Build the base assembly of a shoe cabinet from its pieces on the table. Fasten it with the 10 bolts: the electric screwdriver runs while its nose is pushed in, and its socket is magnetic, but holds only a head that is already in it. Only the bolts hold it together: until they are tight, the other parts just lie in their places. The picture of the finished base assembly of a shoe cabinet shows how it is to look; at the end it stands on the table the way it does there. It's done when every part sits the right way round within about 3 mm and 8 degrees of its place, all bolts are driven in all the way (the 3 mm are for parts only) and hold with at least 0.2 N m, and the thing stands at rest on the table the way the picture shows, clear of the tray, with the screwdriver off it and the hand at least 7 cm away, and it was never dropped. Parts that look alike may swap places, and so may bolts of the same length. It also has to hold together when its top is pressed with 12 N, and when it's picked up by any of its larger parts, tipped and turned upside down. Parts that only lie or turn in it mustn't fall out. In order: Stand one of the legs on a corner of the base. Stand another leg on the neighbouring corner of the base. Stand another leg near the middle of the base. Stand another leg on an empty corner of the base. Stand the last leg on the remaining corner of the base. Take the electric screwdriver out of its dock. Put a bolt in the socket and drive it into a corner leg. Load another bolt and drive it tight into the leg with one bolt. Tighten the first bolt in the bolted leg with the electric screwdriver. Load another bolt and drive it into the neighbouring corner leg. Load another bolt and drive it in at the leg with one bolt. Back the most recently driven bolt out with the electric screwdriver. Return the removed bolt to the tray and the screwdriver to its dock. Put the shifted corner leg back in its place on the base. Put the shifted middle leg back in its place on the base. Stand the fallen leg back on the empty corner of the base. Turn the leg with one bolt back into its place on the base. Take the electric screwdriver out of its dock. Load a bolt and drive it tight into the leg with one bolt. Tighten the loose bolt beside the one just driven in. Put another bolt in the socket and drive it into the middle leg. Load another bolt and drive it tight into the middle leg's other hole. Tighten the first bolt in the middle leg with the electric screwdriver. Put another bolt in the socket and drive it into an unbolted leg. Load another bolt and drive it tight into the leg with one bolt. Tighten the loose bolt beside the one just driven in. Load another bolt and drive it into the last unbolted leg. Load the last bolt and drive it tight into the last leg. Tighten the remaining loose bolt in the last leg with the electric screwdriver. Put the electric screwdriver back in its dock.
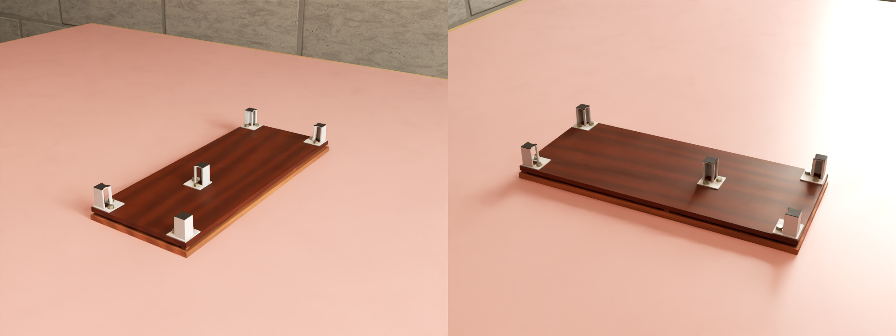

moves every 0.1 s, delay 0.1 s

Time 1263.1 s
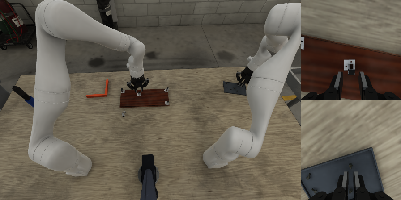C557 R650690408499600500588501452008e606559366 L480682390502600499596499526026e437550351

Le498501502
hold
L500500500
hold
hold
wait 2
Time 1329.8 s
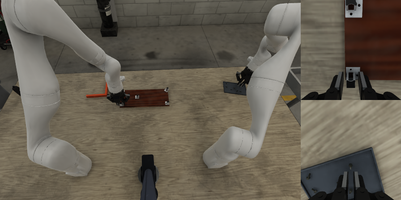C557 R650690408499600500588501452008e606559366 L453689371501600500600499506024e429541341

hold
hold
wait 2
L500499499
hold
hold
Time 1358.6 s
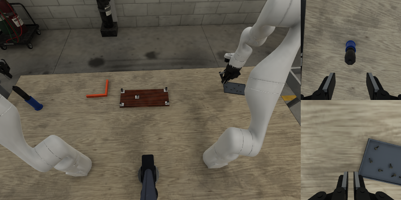C557 R623680406499600499600501497008e595547357 L323629370502600499596499528050e376533315

R553503504500524500500
R546505504500521500500
R537510503500518500500
R526515503500512500500
R515518502500507499500
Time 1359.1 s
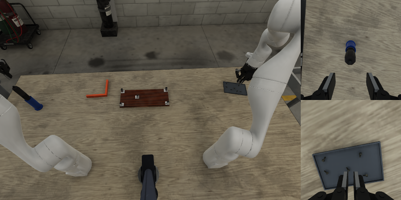C557 R647683407498600499591501459008e606555363 L323629370502600499596499528050e376533315

R507516500
R501512500501501500500
R499507501
R498504501
hold
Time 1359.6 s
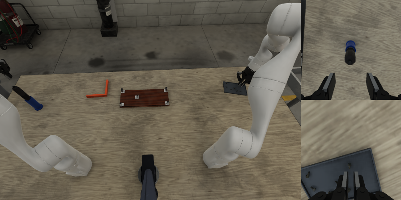C557 R650689408498600500589501455008e608558365 L323629370502600499596499528050e376533315

hold
hold
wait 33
L500501500
L500505501
L500511501
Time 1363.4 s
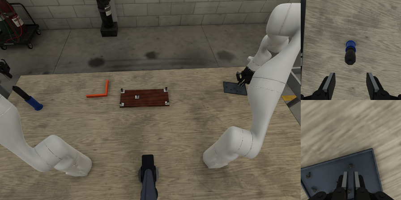C557 R650690408499600500589501455008e608558365 L323629370502600499596499528050e376533315

L500519501
L500525501
L500532501
L500535500
L500536500
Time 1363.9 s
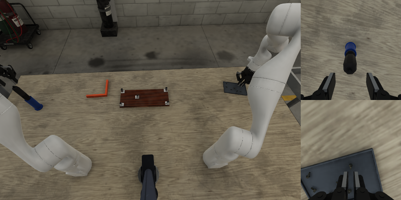C557 R650690408499600500589501455008e608558365 L322640370502600499596499528050e374535317

L500535500
L500530499
L499523499
L499516499
L500511499
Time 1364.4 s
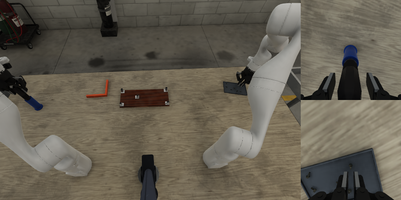C557 R650690408499600500589501455008e608558365 L322657370502600499596499528050e369538321

L500506500
L500502501
L500502501
L500502500500500500460
L500502500500500500460
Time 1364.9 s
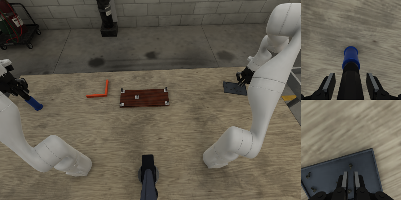C557 R650690408499600500589501455008e608558365 L322660370501600500596499528050e368539322

L500502500500500500460
L500502500500500500462
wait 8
L500502499
hold
hold
hold
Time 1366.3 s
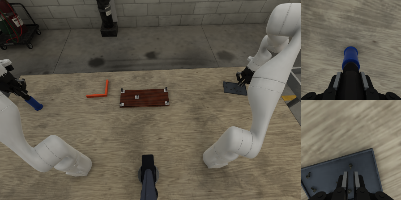C557 R650690408499600500589501455008e608558365 L322660370501600500596499528028e369539322

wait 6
R500501500
R500503500
R500507500
R499510500
R499510500
R500507501
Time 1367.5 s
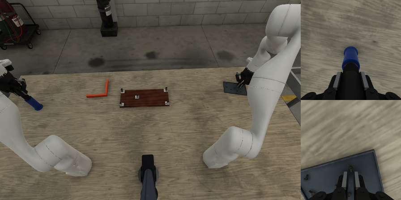C557 R650692408498600500589501455008e608560366 L322660370501600500596499528028e369539322

R500504500
R500502500500500499492
hold
hold
hold
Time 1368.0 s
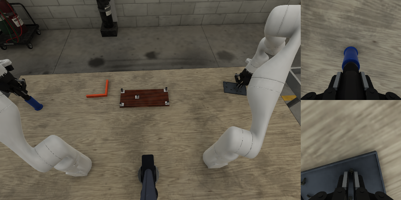C557 R650694408499600500589500455001e608561367 L322660370501600500596499528028e369539322

R500500499
hold
hold
R500502500
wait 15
R500499500 L500499499
R500495500 L499495499
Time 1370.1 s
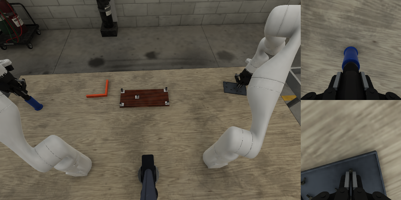C557 R650694408499600500589500455002e608561367 L322660370501600500596499528028e369539322

R499489500500499501500 L499487499
R496484500500497501500 L499477500
R488483498499493503500 L500471501
R478484496499489505500 L501470501
R467488493499482507500 L500470501
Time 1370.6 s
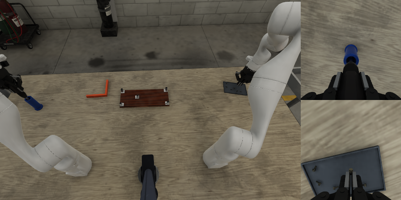C557 R646687407496600499592503462002e607557364 L322650370501600500596499528028e371537320

R457492491500477509500 L499471500
R449495489500474511500 L500471500
R445494489501472512500 L501472500
R443495489503471513500 L508474500500501499500
R442496490504472513500 L517478500500502499500
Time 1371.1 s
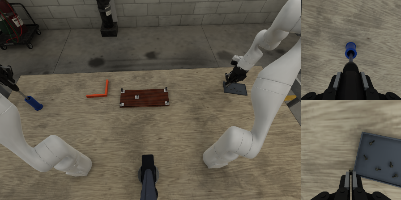C557 R621683402480598495598520506002e607551357 L323635370501600500596499528028e375534316

R443496490505473513500e503495493 L529486501501504498500
R442495490506472514500 L539492501501505497500
R443496489507472514500 L548497502501506497500
R445495489508474514500 L553498502501507497500
R446495488509475515500 L556499503501508496500
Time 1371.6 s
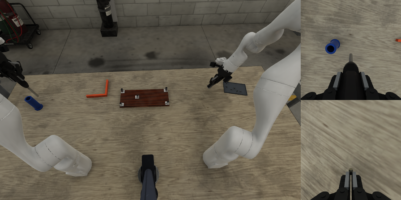C557 R587681396460591490570538560002e610548353 L345630371506600501598494518028e386528309

R446496488511475515500 L555498503501507496500
R446497488512475515500 L555498503501507496500
R445496489512475515500 L554499504501507496500
R445496490513476515500 L554500505502507496500
R445497490514477516500 L554500505502507496500
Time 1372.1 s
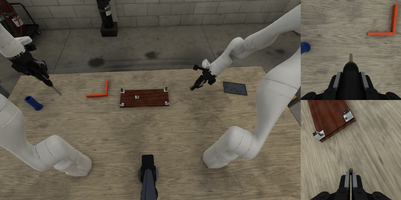C557 R560678391444582486529535589002e615551353 L371630372512599502599488506028e394525304

R444497490516479516500e516519511 L555499504502507496500
R444497489516480516500 L553499504502507496500
R447498489515482514500 L554499503502507496500
R454500490514485513500 L553499501502507496500
R463503492510490510500 L554499502502507496500
